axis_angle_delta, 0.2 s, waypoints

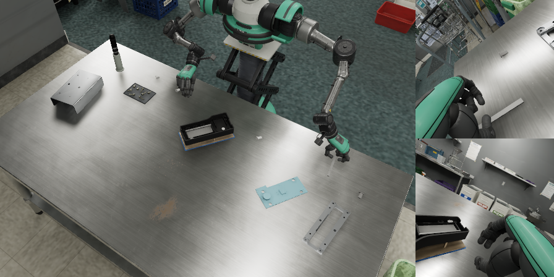R 521 -53 135, 44 27 -86, 88 4 47, 20, tips 15 29 124, 24 64 125, 6 64 125, -10 40 66, -21 39 60. L 431 671 46, 0 0 -100, 10 -100 0, 9, tips 17 -29 106, 18 -64 107, 6 -44 74, -10 -40 66, -21 -39 60. Base. Camera 1525 736 1349, -52 -36 -77, -56 83 -1

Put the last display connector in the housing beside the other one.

right position: 0.0 0.0 0.0; gripper: 2.0; thumb: 0.0 0.0 0.0; index: 0.0 0.0 0.0; middle: 0.0 0.0 0.0; ring: 0.0 0.0 0.0; little: 0.0 0.0 0.0
left position: -0.1 -0.1 -2.2; rotation: -0.17 -0.81 0.56 0.4; gripper: 1.0; thumb: 0.0 0.0 0.0; index: 0.0 0.0 0.0; middle: 0.0 0.0 0.0; ring: 0.0 0.0 -0.1; little: 0.0 0.0 0.0
